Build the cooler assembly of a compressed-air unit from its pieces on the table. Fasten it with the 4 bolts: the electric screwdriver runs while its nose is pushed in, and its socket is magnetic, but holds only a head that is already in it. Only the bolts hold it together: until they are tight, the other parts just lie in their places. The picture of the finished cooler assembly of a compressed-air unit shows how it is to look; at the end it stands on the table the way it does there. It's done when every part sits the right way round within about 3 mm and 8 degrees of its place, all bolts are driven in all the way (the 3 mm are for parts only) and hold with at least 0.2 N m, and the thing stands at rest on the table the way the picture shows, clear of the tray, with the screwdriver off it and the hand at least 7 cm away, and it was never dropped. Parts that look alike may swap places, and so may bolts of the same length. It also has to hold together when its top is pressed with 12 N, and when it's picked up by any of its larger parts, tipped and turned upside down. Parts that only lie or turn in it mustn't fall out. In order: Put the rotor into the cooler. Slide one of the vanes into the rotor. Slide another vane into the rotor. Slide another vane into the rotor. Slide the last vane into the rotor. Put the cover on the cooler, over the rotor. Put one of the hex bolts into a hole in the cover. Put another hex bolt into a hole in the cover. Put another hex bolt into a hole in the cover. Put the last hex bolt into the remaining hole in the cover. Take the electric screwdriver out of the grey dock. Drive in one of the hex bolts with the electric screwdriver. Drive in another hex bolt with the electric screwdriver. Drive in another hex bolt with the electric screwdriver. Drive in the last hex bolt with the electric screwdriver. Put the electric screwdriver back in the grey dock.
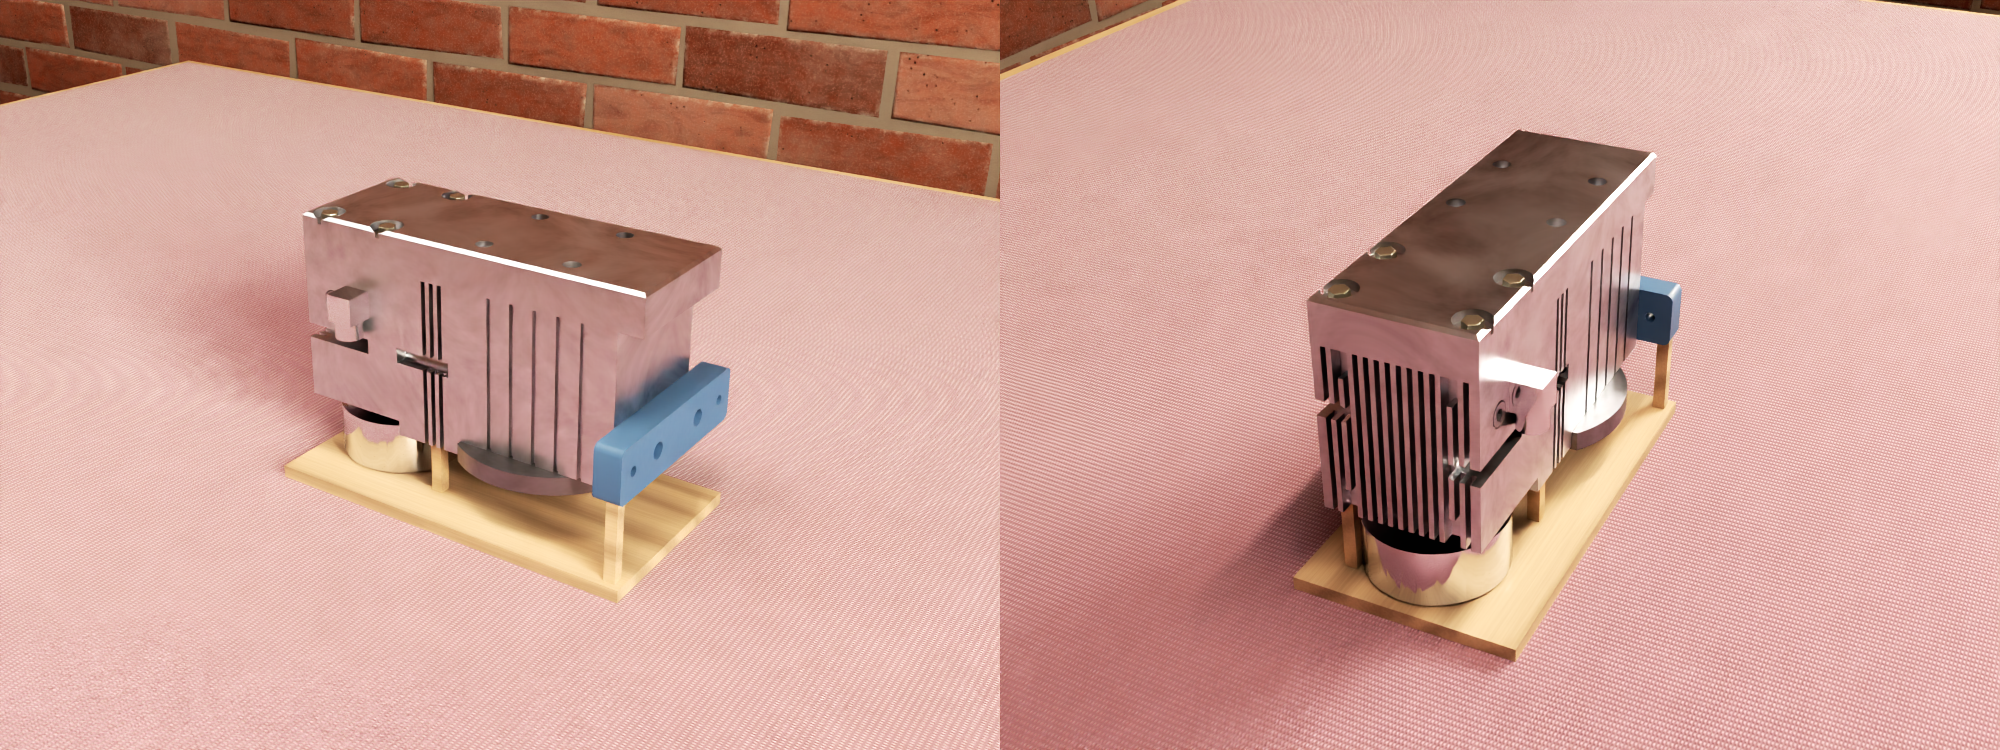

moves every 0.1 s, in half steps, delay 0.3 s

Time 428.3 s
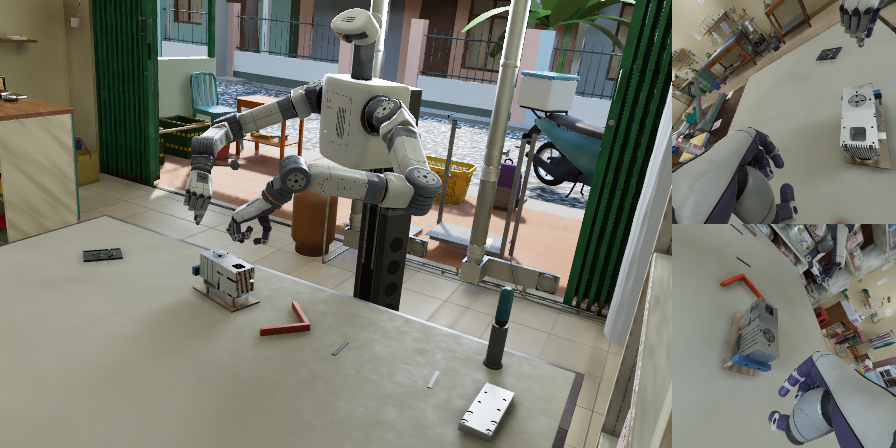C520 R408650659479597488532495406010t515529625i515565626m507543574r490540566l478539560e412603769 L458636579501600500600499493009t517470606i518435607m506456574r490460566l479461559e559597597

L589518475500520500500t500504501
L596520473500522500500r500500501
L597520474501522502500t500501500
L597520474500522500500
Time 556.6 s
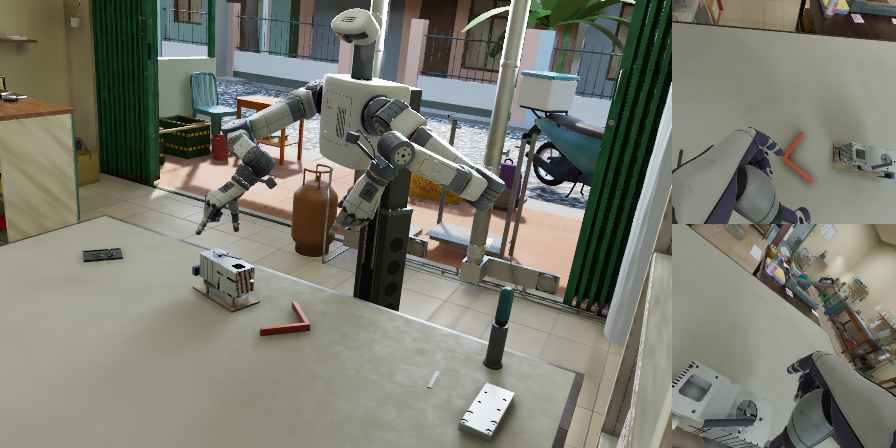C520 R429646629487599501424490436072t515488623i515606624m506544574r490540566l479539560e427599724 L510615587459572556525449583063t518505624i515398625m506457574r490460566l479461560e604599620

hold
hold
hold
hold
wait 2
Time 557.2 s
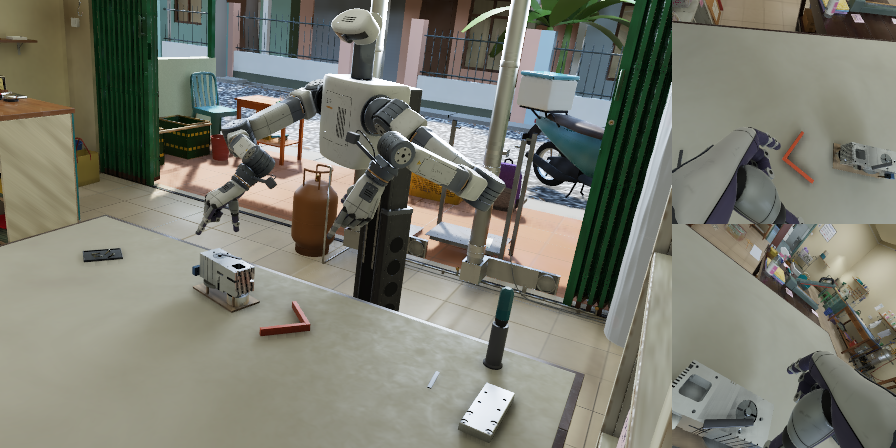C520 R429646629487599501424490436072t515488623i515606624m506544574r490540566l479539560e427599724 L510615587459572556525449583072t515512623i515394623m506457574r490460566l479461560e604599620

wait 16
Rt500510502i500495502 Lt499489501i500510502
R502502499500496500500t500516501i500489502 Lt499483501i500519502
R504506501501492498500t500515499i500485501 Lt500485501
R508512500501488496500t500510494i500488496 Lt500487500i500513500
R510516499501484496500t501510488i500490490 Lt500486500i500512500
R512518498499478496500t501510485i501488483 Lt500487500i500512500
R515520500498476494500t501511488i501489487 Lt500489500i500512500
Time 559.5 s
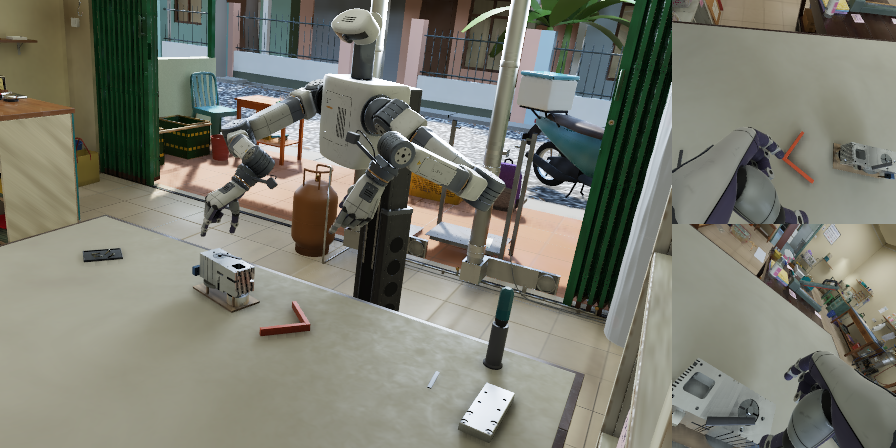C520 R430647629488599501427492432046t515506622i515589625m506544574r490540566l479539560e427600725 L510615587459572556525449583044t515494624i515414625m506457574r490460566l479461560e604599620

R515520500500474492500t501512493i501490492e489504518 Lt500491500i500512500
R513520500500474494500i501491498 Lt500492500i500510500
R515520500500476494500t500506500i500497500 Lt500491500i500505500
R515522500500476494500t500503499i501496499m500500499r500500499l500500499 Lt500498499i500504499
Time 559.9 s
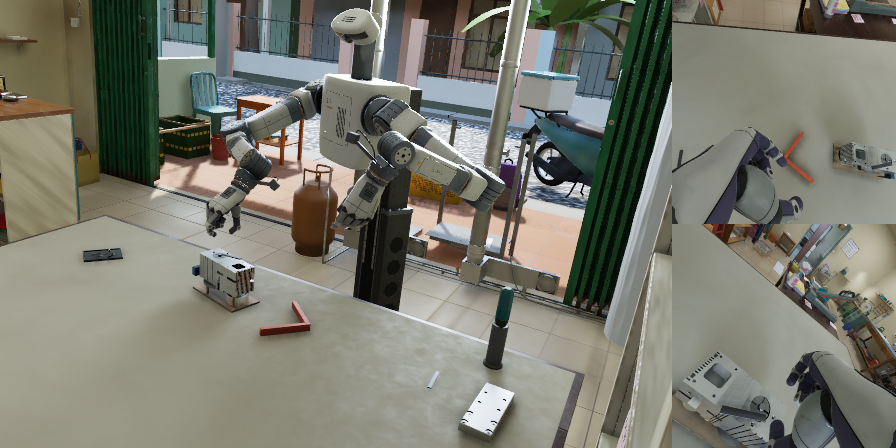C520 R433651629491600499437494423027t516518608i516576609m506544574r490540566l479539560e426601727 L510615587459572556525449583024t515481624i515427625m506457574r490460566l479461560e604599620

R514518498500476494500t501510496i502490495m500500497r500500497l500500497 Lt501487497i502516496m500500498r500500498l500500498
R512516498498480494500t502517492i504482491l501500497 Lt502477492i504526490m500500497r500500497l500500497
R508512500499484496500t502518493i503484493m500500497r500500497 Lt503475491i505525489m500500497r500500497
R504510501499490496500t501513496i501489497m500500497r500500497l501501498 Lt500508503i498486504m500500502r500500502l500500502
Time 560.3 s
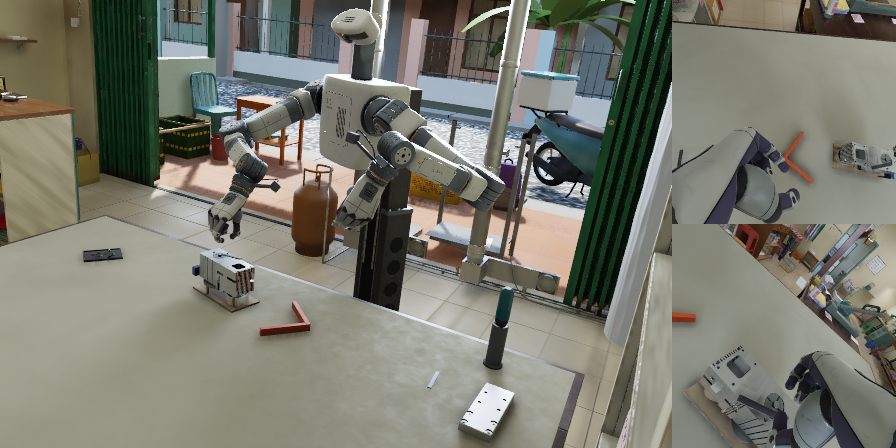C520 R436655628496600499453497412012t517528605i518566606m506544573r490540565l478539558e424603731 L510615587459572556525449583008t515471623i516439624m506457573r490460565l479461559e604599620

R502504499t499489505i498511508m500500503r500500502l500500502 Lt499510504m500500502r500500502l500500502
Ri498510506m500500502r500501503 Lm500500502r500500502
Rt499489505i498510505m500500502l500500502 Lm500500501r500500501l500500501
Rt500496502m500500502r500500502l500500502
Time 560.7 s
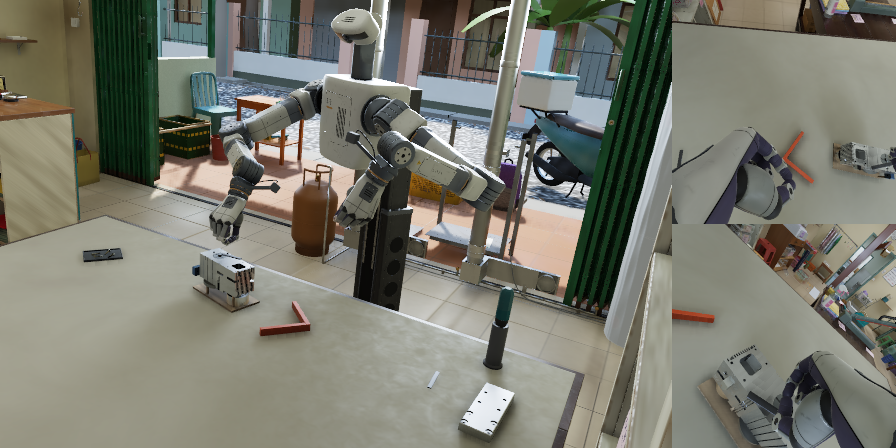C520 R437657628499600498460497408000t518540602i519555603m506544570r490540562l479540556e424604732 L510615587459572556525449583002t515466623i516441624m506457573r490460565l479461559e604599620

hold
hold
hold
hold
hold
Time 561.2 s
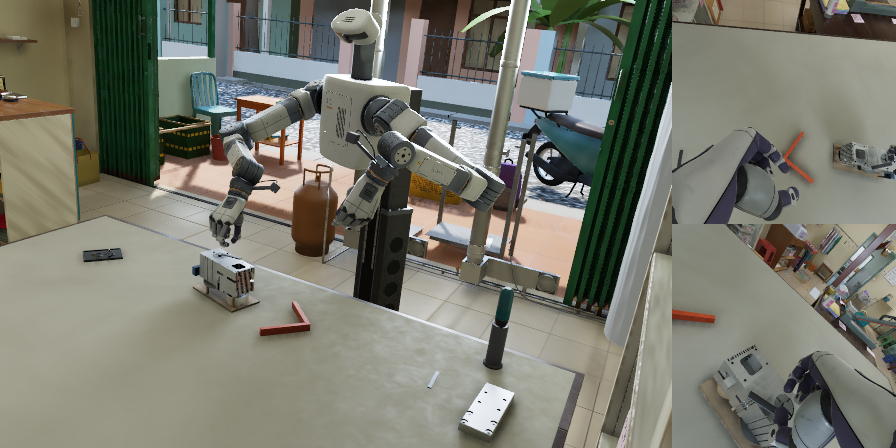C520 R437657628499600497460497408009t518530606i518565608m506543574r490540566l479539560e424604732 L510615587459572556525449583009t515471625i515436625m506457574r490460566l479461560e604599620

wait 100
Ri500499500
R500506500500498500500t500503499i500497499m500500499r500500499l500500499
R500514500t500504499i501495498m500500497r500500497l500500497
R500524500t500504499m500500497
R500526500t500503499m500500497r500500497l501500497
R500526500t500498501i500502501m500500502r500500502l500500502e503504497
R499522498m500500502r500500502l500500502
R499516498i499502501m500500502
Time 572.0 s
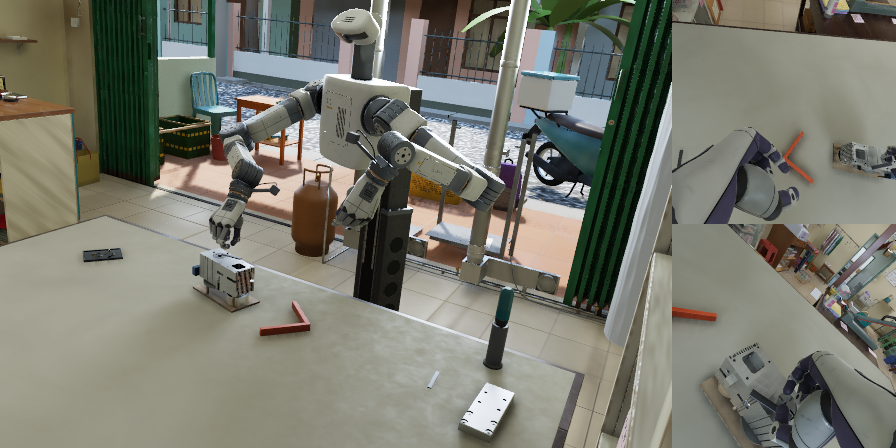C520 R437660628499600497461497408004t518533605i518561606m506543571r490540564l479539557e424605732 L510615587459572556525449583009t515471625i515436625m506457574r490460566l479461560e604599620

R499512498m500500502r500500501l500500501
hold
R500502500
hold
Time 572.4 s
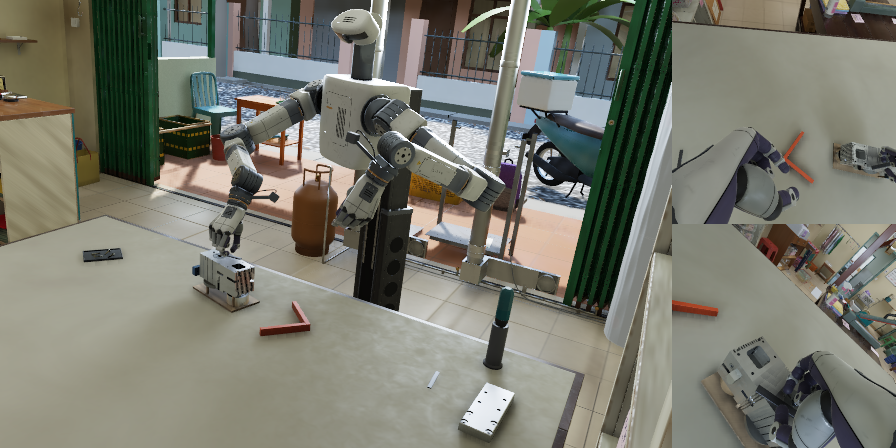C520 R437665628499600498461497408006t518532606i518563607m506543573r490540565l479539559e425606732 L510615587459572556525449583009t515471625i515436625m506457574r490460566l479461560e604599620

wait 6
R500502500
hold
R500504500
R500504500
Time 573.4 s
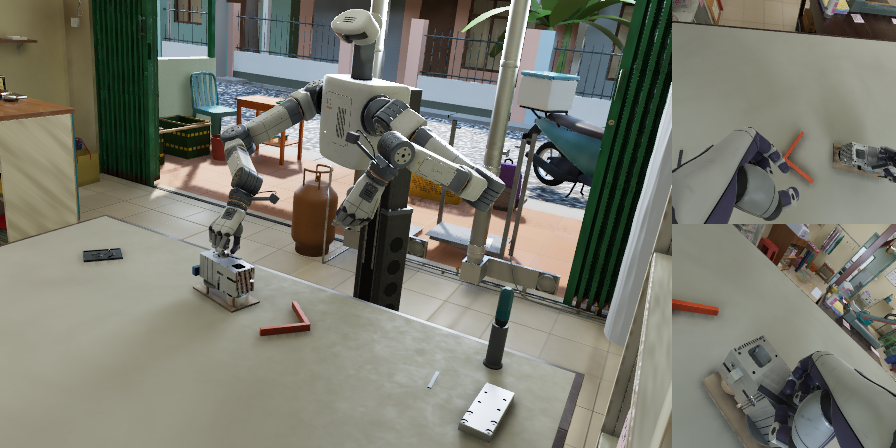C520 R437665628499600497461497408007t518531606i518563607m506543574r490540566l479539559e425606732 L510615587459572556525449583009t515471625i515436625m506457574r490460566l479461560e604599620

R500504500
R500504500t500501500
Rt500503499i500497499m500500498r500500499l500500499
R502504499m500500497r500500497l500500497
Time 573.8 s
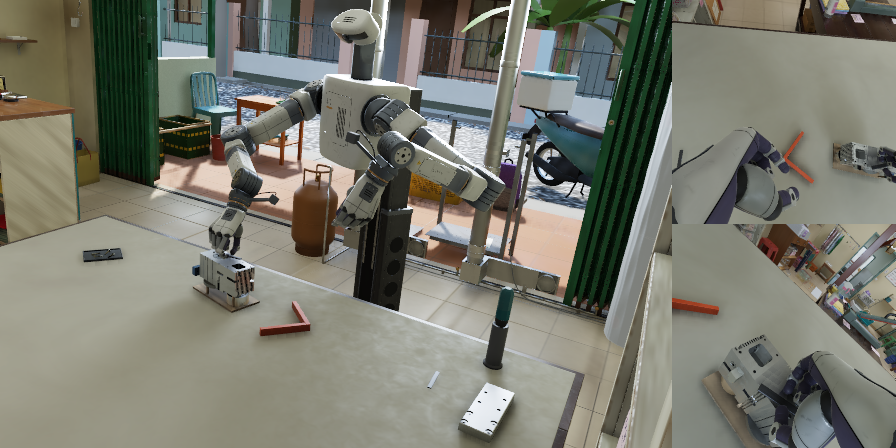C520 R437666628499600497461497408007t518531606i518563607m506543574r490540566l479539559e426607732 L510615587459572556525449583009t515471625i515436625m506457574r490460566l479461560e604599620

Rt500504499i500496499m500500497l501500497
R500486500i500497499m500500497r500500497
R500488500m500500497r500500497l501501498
R498514501t500502500i500498500m500500497l500500498
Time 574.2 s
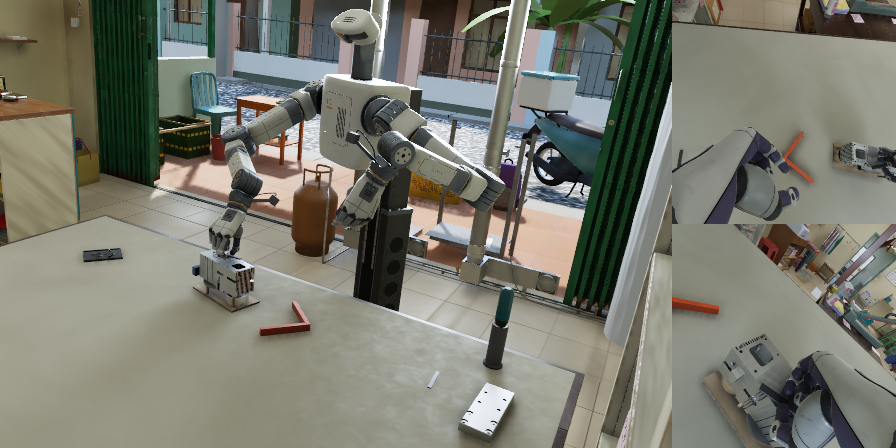C520 R437667628499600497461497408003t518534605i518561607m506543572r491540564l479539557e426607732 L510615588459572556525449583009t515471625i515436625m506457574r490460566l479461560e604599620

R500526500m500500497r500500497l500500498
Rm500500497l500500498
Rt500500502i500499500r499501498
R500508500m500501498l500501498
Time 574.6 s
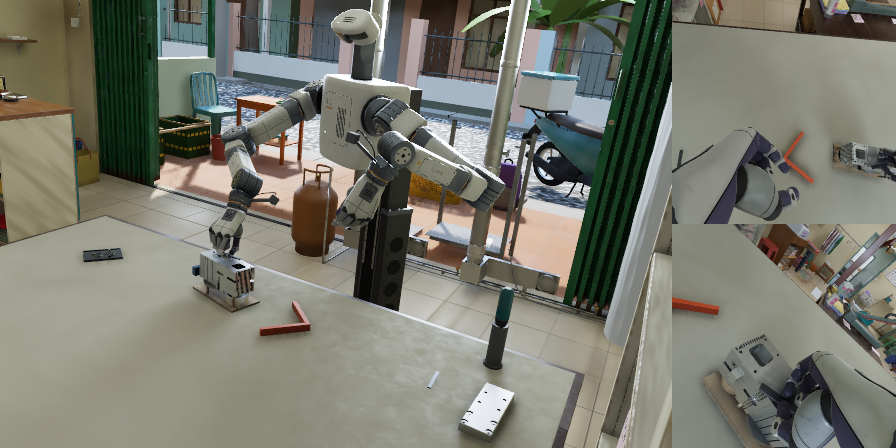C520 R437667628499600497461497408000t517538603i519558606m506543568r491540560l479540555e426607732 L510615588459572556525449583009t515471625i515436625m506457574r490460566l479461560e604599620

R500506500i500498500
R500504500r500501499l500501499
Rt500500501m500501499r500501499l500501499
Rt501501501r500501499
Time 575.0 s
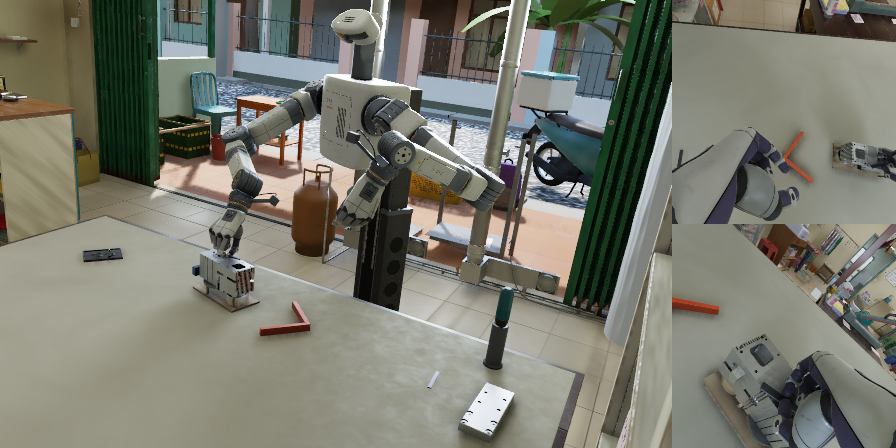C520 R437667628499600497461497408000t517539603i519558606m506544565r490541558l479540552e426607732 L510615588459572556525449583009t515471625i515436625m506457574r490460566l479461560e604599620

R501506502502500499500i501498499r500501499
Rr500501499
Ri500497499
R500506500e562598519
hold
Rt500501500i500498500
hold
